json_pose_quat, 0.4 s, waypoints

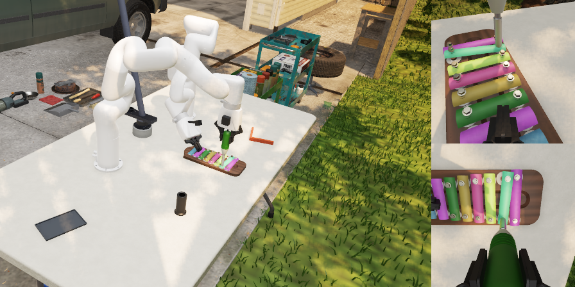R 489 -43 178, 0 0 -100, 100 4 0, 36. L 331 -3 49, 78 -26 -56, -31 -95 1, 0. Camera 1058 -1475 1010, -35 80 -49, 88 46 12
{"right": {"position": [0.489, -0.043, 0.178], "rotation": [0.001, -0.694, -0.720, 0.001], "gripper": 0.036}, "left": {"position": [0.331, -0.003, 0.049], "rotation": [0.075, 0.874, -0.137, 0.460], "gripper": 0.000}}

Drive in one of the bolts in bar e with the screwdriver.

{"right": {"position": [0.487, -0.043, 0.171], "rotation": [0.003, -0.694, -0.720, -0.001], "gripper": 0.026}, "left": {"position": [0.330, 0.000, 0.044], "rotation": [0.072, 0.876, -0.138, 0.456], "gripper": 0.001}}
